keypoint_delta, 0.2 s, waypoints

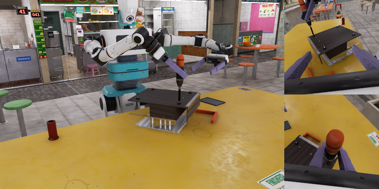R 180 218 1020, 73 68 -2, -4 0 -100, 34. L 341 262 1314, -76 36 -54, -58 0 81, 128. Base. Camera 500, -1 29 96, 100 4 0

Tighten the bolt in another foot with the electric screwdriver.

R530490560499500466501500534 L499500500 B501500500
